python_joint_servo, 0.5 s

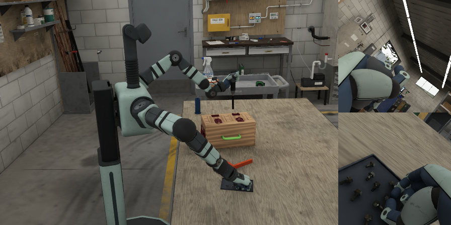R joints 117 72 15 106 -3 20 -50, 473 -389 1, 15 26 -95, 95 -30 7, 0, tips 15 32 90, 16 48 92, 5 36 62, -8 34 56. L joints 127 3 15 90 7 78 79, 699 137 399, 76 -58 31, -51 -82 -27, 0, tips 33 -53 86, 17 -31 67, 5 -27 63, -7 -24 58. Torso joints 693. Base. Camera -135 -1635 892, 20 92 -34, 97 -23 -5
right.servo_j([2.036, 1.249, 0.255, 1.851, -0.048, 0.350, -0.873])
right.gripper.move(0.000)
right.move_thumb(0.015, 0.032, 0.090)
right.move_index(0.016, 0.048, 0.092)
right.move_middle(0.005, 0.036, 0.062)
right.move_ring(-0.008, 0.034, 0.056)
left.servo_j([2.213, 0.061, 0.256, 1.578, 0.124, 1.356, 1.384])
left.gripper.move(0.000)
left.move_thumb(0.033, -0.053, 0.086)
left.move_index(0.017, -0.031, 0.067)
left.move_middle(0.005, -0.027, 0.063)
left.move_ring(-0.007, -0.024, 0.058)
torso.move(0.693)
base.move(0.000, 0.000, 0.000)

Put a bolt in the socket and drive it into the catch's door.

right.servo_j([2.019, 1.244, 0.256, 1.848, -0.062, 0.352, -0.874])
right.move_thumb(0.015, 0.034, 0.091)
right.move_index(0.016, 0.044, 0.092)
left.servo_j([2.214, 0.060, 0.256, 1.576, 0.126, 1.349, 1.383])
left.move_thumb(0.028, -0.063, 0.080)
left.move_index(0.017, -0.037, 0.043)
left.move_middle(0.005, -0.038, 0.044)
left.move_ring(-0.007, -0.037, 0.042)
